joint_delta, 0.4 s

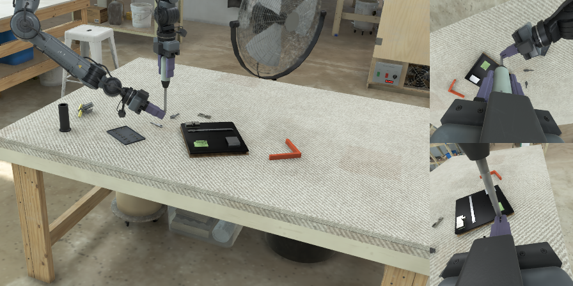R joints 14 25 -67 74 8 1 30, 451 -12 912, 62 63 -46, 71 -70 0, 2. L joints 86 4 -115 82 -65 0 78, 460 1 1080, 0 0 -100, -100 0 0, 35. Torso joints 682. Base. Camera 1841 -1016 1663, -65 61 -45, 66 75 6

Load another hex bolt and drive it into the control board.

R486497508509521490495498 L500500500500501499500465
